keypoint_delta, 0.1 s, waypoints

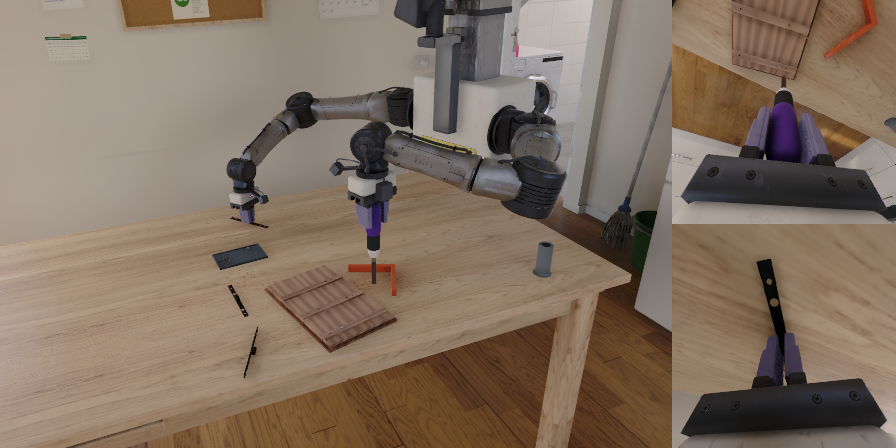R -333 735 1612, 0 100 0, -54 0 -84, 7. L 59 487 1042, -1 100 1, 79 0 62, 34. Base. Camera 763, -2 43 90, 100 4 0

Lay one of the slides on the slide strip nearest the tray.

R500482500497500494503500506 L500499498475501482526501522 B500500500
